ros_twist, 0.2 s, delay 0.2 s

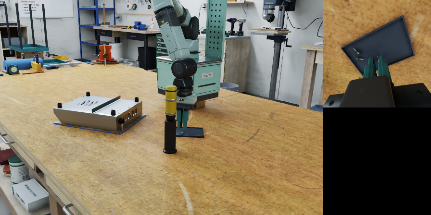R 293 284 796, 0 0 -100, -51 86 0, 10. Camera 1094 1133 1217, -61 -74 -29, -78 63 1

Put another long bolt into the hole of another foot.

twist: {linear: {x: 0.000, y: 0.000, z: -0.002}, angular: {x: 0.00, y: 0.00, z: 0.00}}
gripper: {position: 0.010}
